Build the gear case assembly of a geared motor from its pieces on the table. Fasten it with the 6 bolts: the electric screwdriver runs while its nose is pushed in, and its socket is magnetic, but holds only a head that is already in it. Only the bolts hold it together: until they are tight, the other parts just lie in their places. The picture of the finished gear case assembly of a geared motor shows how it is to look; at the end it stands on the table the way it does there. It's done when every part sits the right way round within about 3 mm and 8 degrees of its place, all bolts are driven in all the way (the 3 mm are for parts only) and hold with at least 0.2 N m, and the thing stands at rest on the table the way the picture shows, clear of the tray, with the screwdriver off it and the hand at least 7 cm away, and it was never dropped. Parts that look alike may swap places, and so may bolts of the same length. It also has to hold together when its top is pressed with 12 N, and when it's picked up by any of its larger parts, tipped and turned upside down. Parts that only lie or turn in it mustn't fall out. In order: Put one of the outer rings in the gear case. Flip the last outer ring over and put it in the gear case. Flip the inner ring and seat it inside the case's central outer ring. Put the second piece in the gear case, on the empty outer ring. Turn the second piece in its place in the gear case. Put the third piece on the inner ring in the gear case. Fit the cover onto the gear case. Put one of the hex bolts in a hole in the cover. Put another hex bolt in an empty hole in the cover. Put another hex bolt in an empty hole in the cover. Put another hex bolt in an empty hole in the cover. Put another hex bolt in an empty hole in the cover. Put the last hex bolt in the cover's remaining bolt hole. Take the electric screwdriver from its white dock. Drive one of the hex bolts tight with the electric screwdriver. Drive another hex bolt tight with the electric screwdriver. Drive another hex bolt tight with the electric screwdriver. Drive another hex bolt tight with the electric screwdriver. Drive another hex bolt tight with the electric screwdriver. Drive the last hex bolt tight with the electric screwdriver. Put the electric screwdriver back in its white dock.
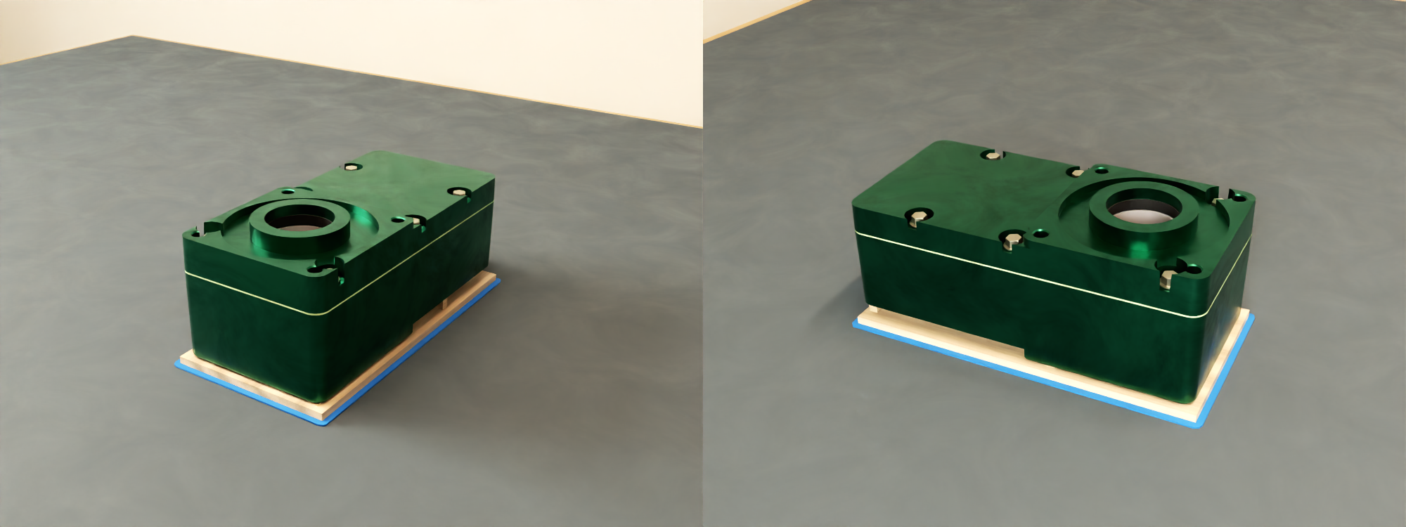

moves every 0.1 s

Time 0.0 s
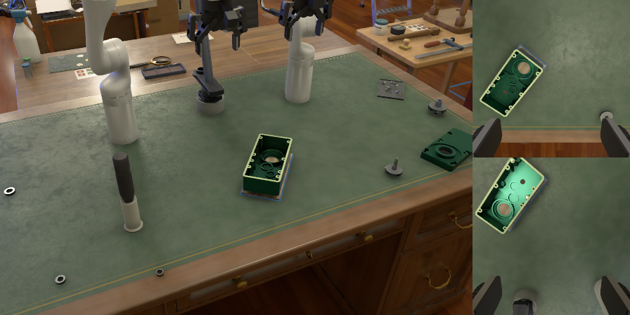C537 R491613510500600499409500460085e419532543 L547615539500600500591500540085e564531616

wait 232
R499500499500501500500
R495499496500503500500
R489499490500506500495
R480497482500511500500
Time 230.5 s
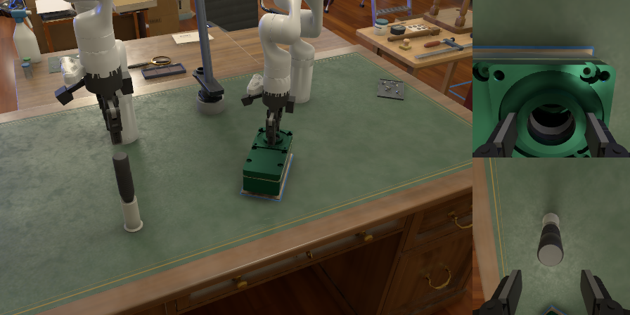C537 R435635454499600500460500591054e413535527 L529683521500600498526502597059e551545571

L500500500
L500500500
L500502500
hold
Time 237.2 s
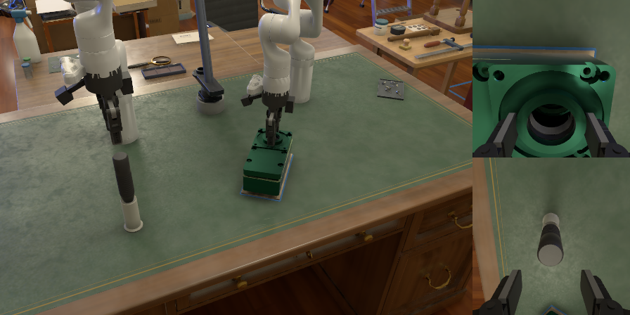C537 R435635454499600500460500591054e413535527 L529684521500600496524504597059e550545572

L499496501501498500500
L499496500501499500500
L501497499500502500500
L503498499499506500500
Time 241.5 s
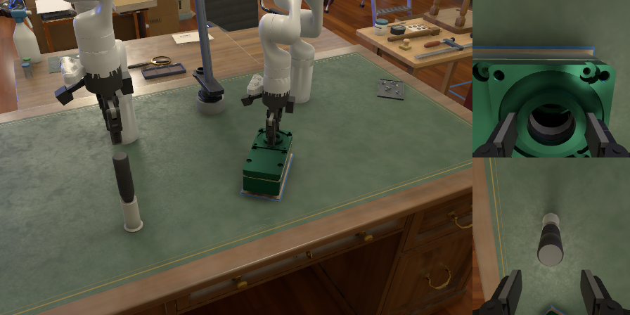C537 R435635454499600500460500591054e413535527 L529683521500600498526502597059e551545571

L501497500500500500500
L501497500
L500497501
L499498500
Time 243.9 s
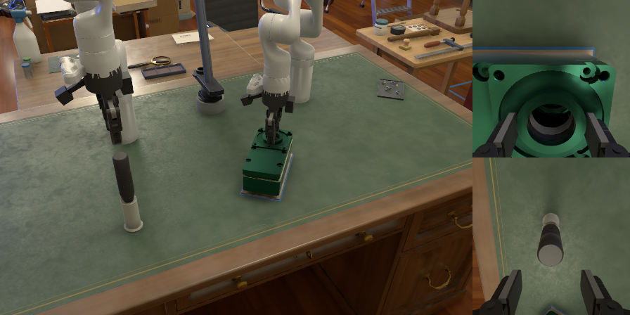C537 R435635454499600500460500591054e413535527 L529683521500600497526503597059e551545571

L501502500
L501503500
L501504500500499500500
hold
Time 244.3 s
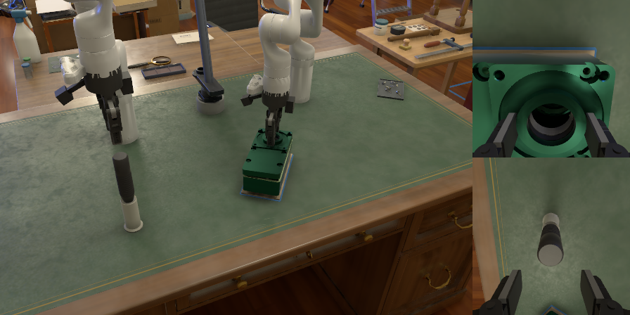C537 R435635454499600500460500591054e413535527 L529684521500600496526504597059e551545572

hold
hold
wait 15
L501502500
L501501501
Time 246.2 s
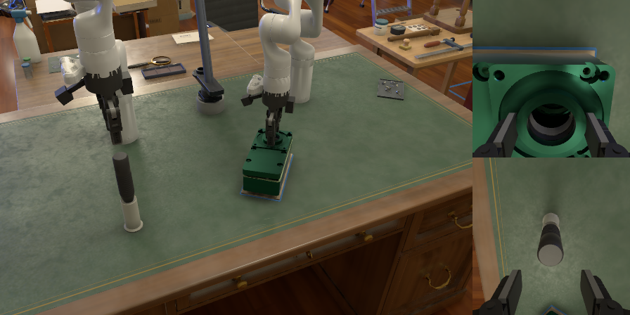C537 R435635454499600500460500591054e413535527 L529684521500600496526504597059e551545572

L501499501500500500500
L501498501
L501497500
L500496500
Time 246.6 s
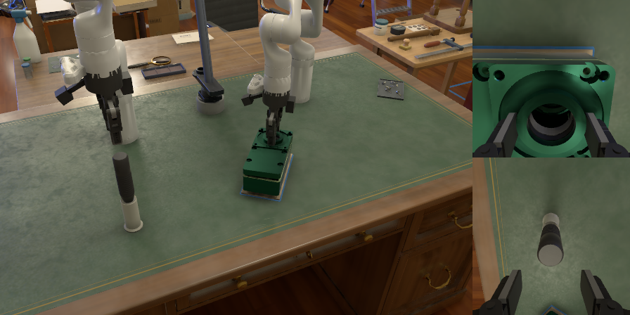C537 R435635454499600500460500591054e413535527 L529683521500600497526503597059e551545572

L500494500
L500494499
L500495499
hold
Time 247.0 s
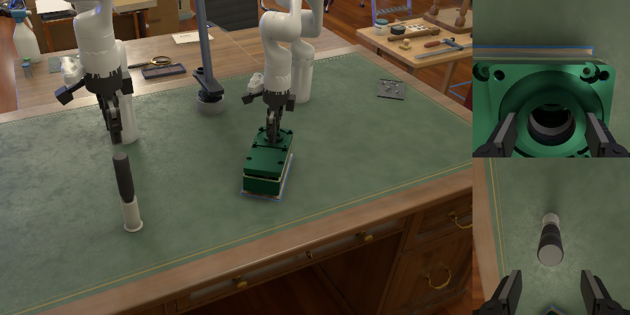C537 R435635454499600500460500591054e413535527 L529682521500600497526503597059e552544573

L500497500
hold
L500498500
L500499500
L500500500e495500501
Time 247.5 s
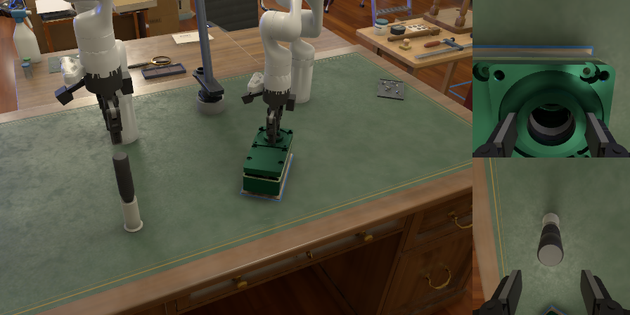C537 R435635454499600500460500591054e413535527 L529682521500600497526503597059e552544573

hold
L499499500
hold
L500499500
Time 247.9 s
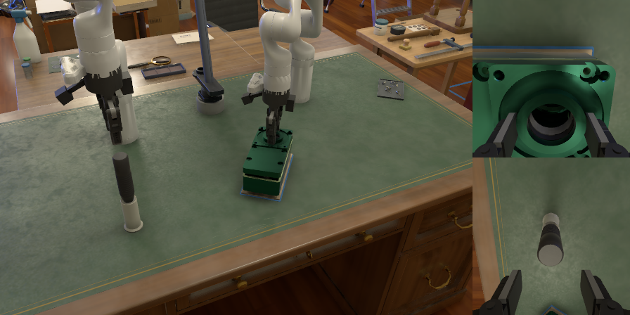C537 R435635454499600500460500591054e413535527 L529682521500600497526503597059e550544573

hold
hold
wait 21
L499497499
L499496499
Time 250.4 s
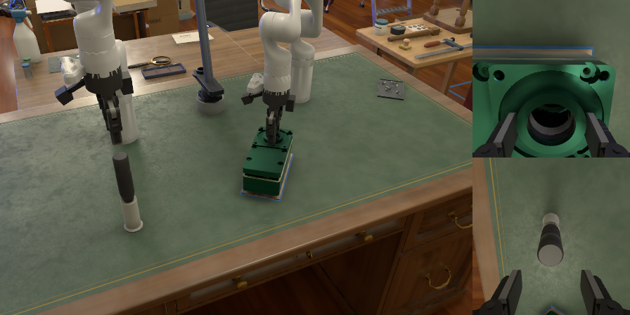C537 R435635454499600500460500591054e413535527 L529682521500600497526503597059e550544573

L499496499
hold
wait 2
L500499499
hold
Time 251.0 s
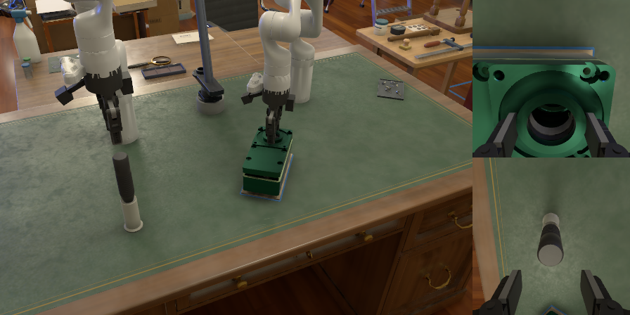C537 R435635454499600500460500591054e413535527 L529682521500600497526503597059e550544573

L500500500
L500500500
L500500500
hold
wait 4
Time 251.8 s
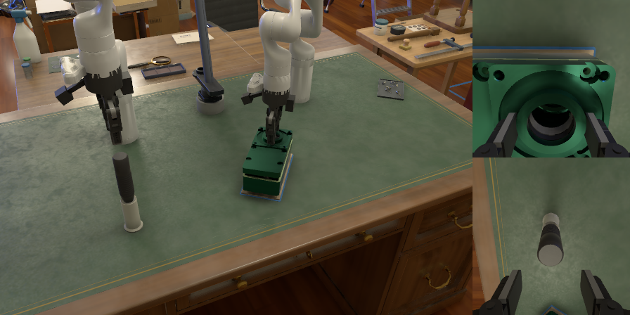C537 R435635454499600500460500591054e413535527 L529682521499600496526504597059e550544573

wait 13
L500499500
L500498500
L500496500
L500494501
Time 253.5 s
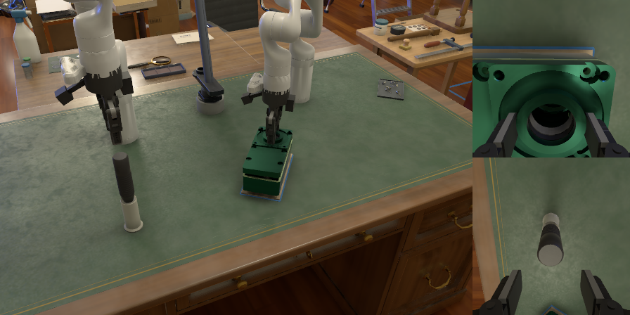C537 R435635454499600500460500591054e413535527 L529682521500600497526503597059e550544573

L500493500
L500494500
hold
hold
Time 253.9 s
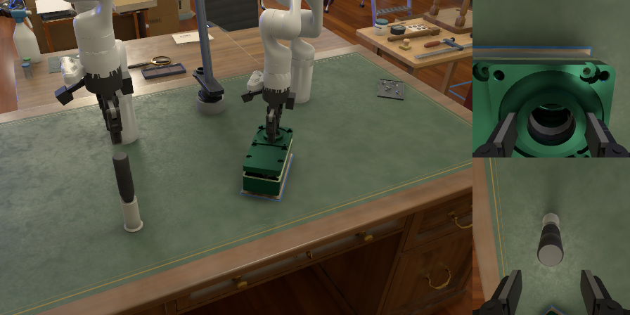C537 R435635454499600500460500591054e413535527 L529681522500600497526503597059e551544574

L500499500
L500500500
L500501500
hold
L500500499
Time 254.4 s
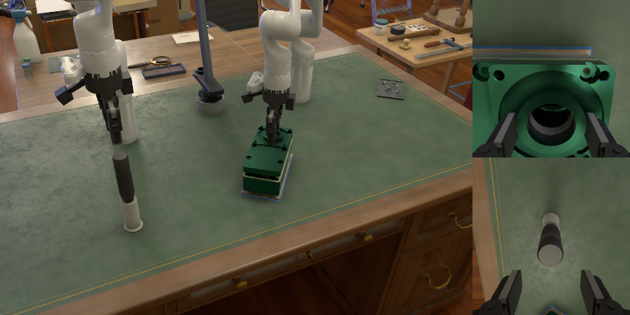C537 R435635454499600500460500591054e413535527 L529682522500600497526503597059e551544573

hold
L499500500
hold
L499499500
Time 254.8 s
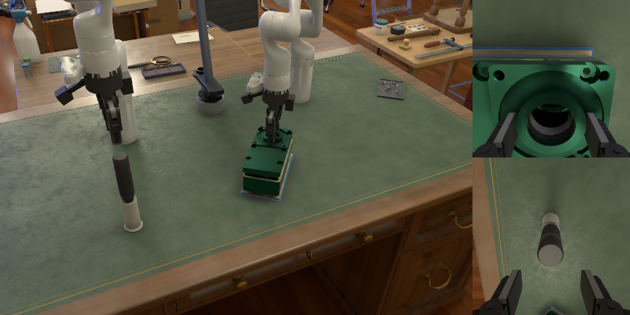C537 R435635454499600500460500591054e413535527 L529682521500600497526503597059e550544573

L500499499
L501499499
L501499499
hold
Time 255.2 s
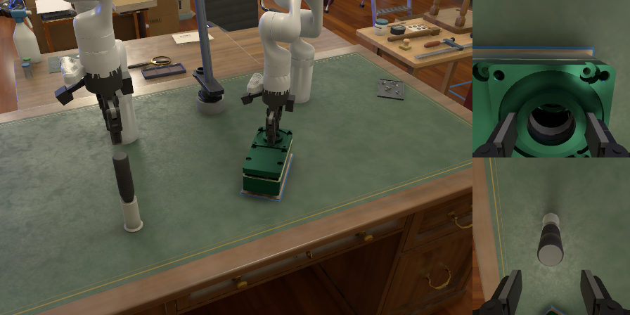C537 R435635454499600500460500591054e413535527 L529682521500600497526503597059e550544573

L500500500
hold
hold
hold
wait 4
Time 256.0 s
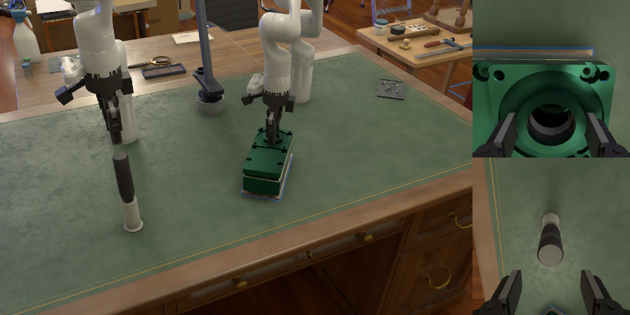C537 R435635454499600500460500591054e413535527 L529683521500600497526503597059e550545572

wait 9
L500497499
hold
L501496499
L501495500
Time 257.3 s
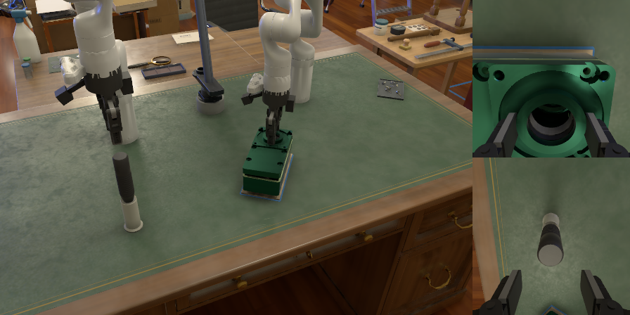C537 R435635454499600500460500591054e413535527 L529683521500600497526503597059e551545572

hold
L500497500
L500499500
hold
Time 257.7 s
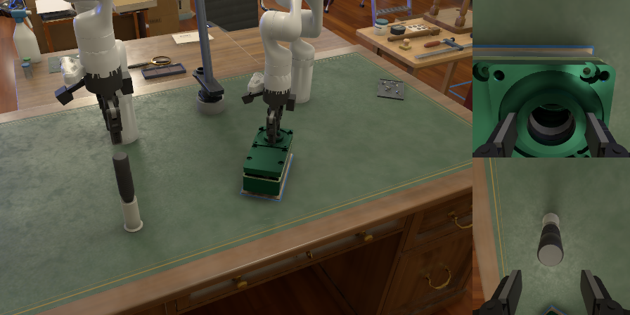C537 R435635454499600500460500591054e413535527 L529682521500600497526503597059e551544573

L500500500
hold
L500500500
hold
L500500500
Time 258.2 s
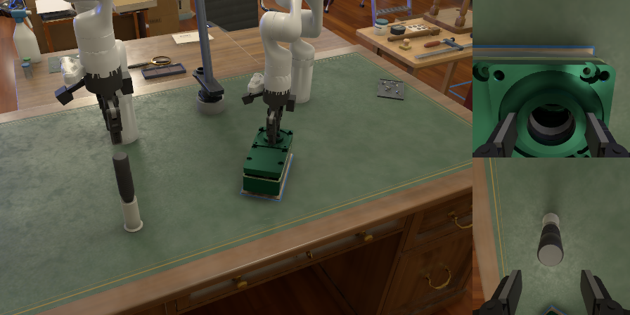C537 R435635454499600500460500591054e413535527 L529682521500600496526504597059e551544573

hold
L501500500
hold
hold
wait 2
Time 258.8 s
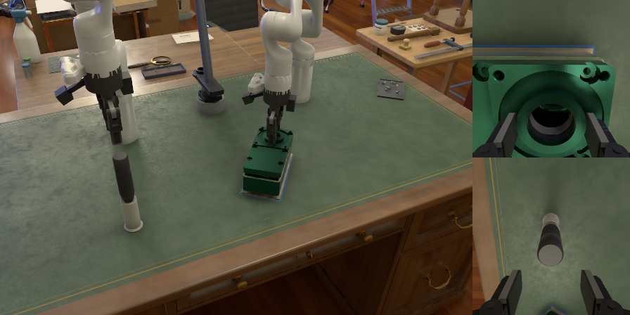C537 R435635454499600500460500591054e413535527 L530682521499600496526504597059e551544573

hold
hold
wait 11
L499499500
L499497500
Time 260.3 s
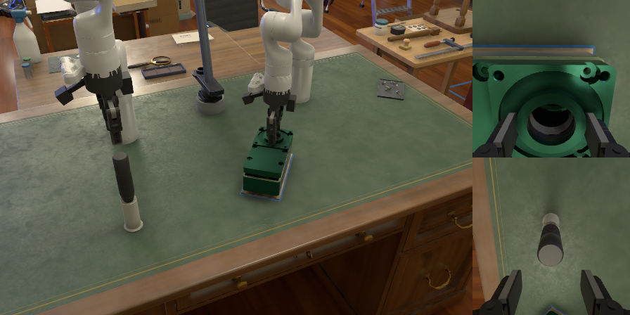C537 R435635454499600500460500591054e413535527 L530682521499600496526504597059e551544573

L498495500
L498494500
L498493500
hold
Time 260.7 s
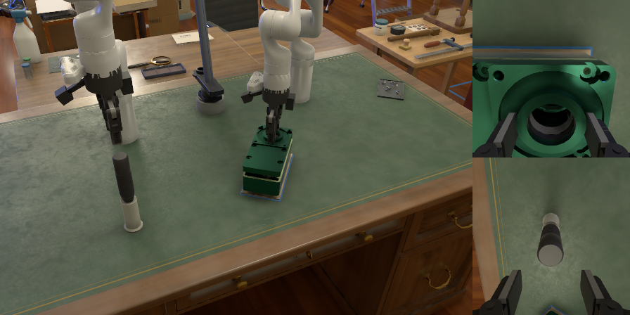C537 R435635454499600500460500591054e413535527 L529681522500600497526503597059e551544574

hold
L500499500
hold
L500500500
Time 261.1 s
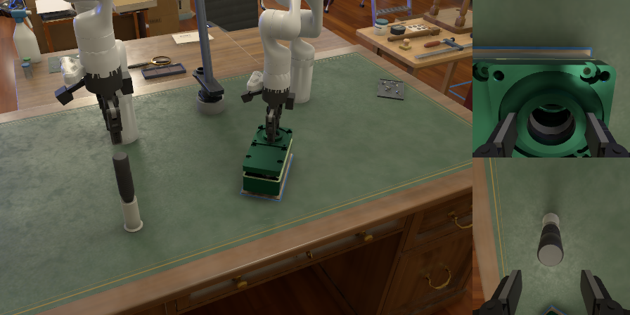C537 R435635454499600500460500591054e413535527 L529681522500600497526503597059e551544574

L500500499
hold
L500499500
L501499500
hold
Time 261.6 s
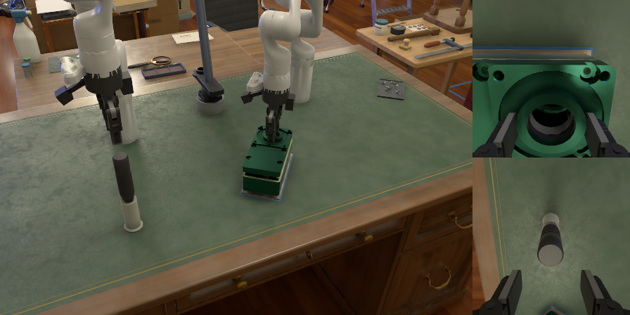C537 R435635454499600500460500591054e413535527 L529682522500600497526503597059e551544573

L502499499
hold
hold
L500499500
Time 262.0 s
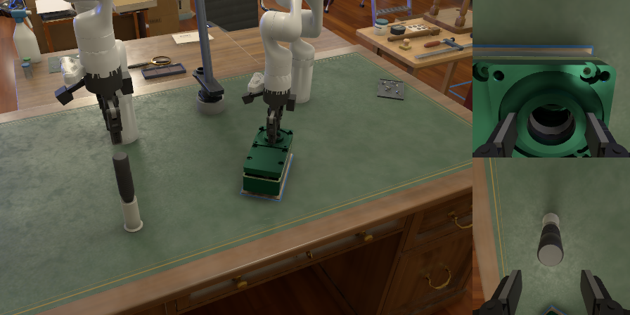C537 R435635454499600500460500591054e413535527 L530682521500600497526503597059e551544573

L499500500
hold
L500500500
hold
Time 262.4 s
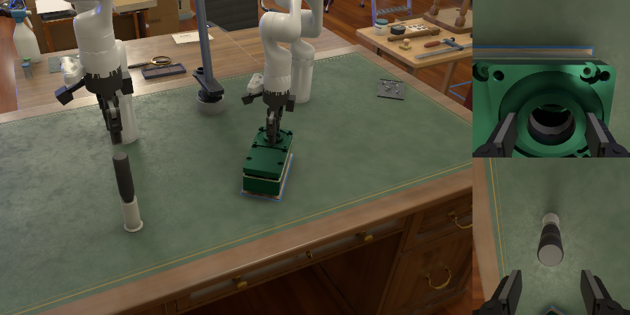C537 R435635454499600500460500591054e413535527 L529683521500600497526503597059e551544573

hold
hold
hold
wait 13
L500497500
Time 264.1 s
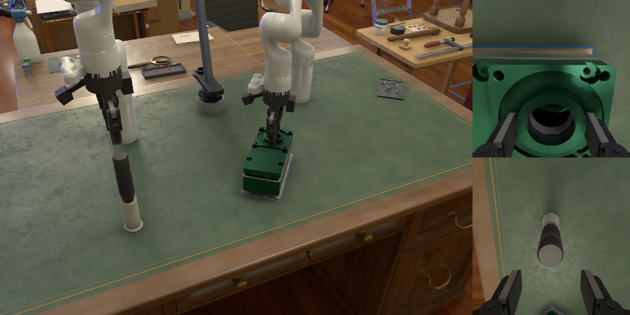C537 R435635454499600500460500591054e413535527 L530683521500600497526503597059e551545572

L500496499
hold
L500496499
hold
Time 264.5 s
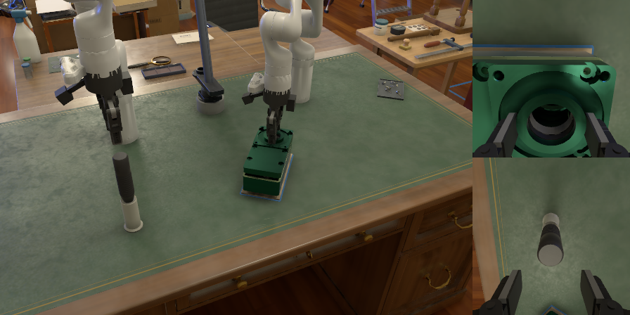C537 R435635454499600500460500591054e413535527 L530682521500600497526503597059e551544573

L499496499
L499498499
hold
L500500500
